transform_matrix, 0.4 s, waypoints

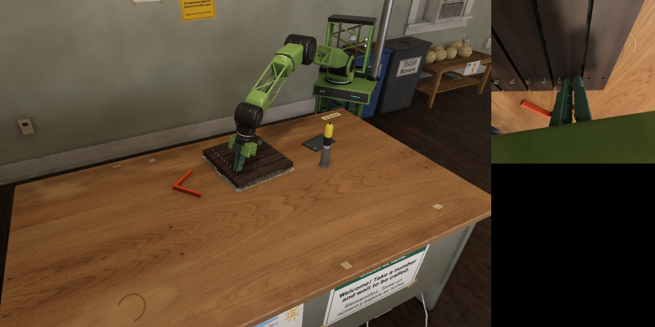R 1197 -138 53, 24 -10 -97, 27 96 -4, 6. Base. Camera 2226 418 876, -74 -37 -56, -44 90 -1
matrix: -0.932 0.273 0.240 1.197 0.255 0.961 -0.104 -0.138 -0.259 -0.036 -0.965 0.053; gripper: 0.006
base: 0.000 0.000 0.000

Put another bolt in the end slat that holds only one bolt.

matrix: -0.932 0.273 0.240 1.197 0.255 0.961 -0.105 -0.137 -0.259 -0.036 -0.965 0.051; gripper: 0.000
